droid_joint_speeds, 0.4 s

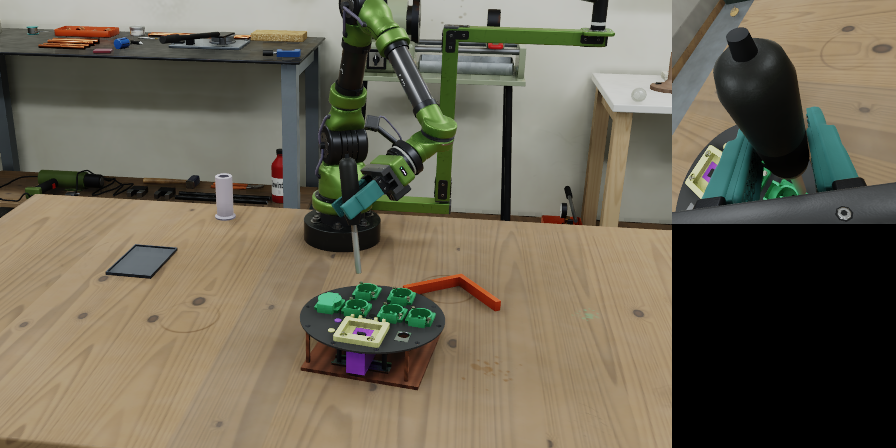R joints -28 11 13 125 -93 85 -56, 367 57 966, 53 -68 -50, -84 -47 -25, 36. Camera 1726 242 1466, -92 -14 -36, -15 99 1

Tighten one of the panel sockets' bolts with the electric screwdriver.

[0.00, 0.04, 0.00, 0.00, -0.01, 0.00, 0.04, 1.00]
